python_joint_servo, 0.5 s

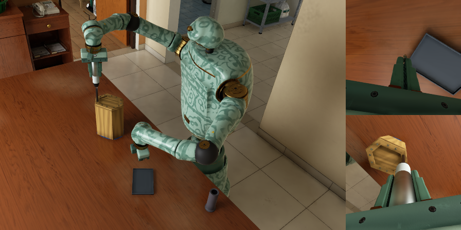R joints 126 24 -103 68 -108 120 -79, 579 -168 361, 0 0 -100, 99 -17 0, 31. L joints 86 42 -93 103 -116 84 -151, 466 147 75, -8 -24 -97, 9 97 -24, 2. Torso joints 278. Base. Camera 835 1080 1133, -38 -69 -62, -90 42 9
right.servo_j([2.203, 0.413, -1.801, 1.181, -1.889, 2.094, -1.371])
right.gripper.move(0.031)
left.servo_j([1.492, 0.741, -1.623, 1.790, -2.025, 1.458, -2.637])
left.gripper.move(0.002)
torso.move(0.278)
base.move(0.000, 0.000, 0.000)

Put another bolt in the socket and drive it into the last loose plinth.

right.servo_j([2.195, 0.420, -1.799, 1.190, -1.889, 2.087, -1.364])
right.gripper.move(0.000)
left.servo_j([1.372, 0.718, -1.363, 1.605, -1.650, 1.409, -2.458])
left.gripper.move(0.005)
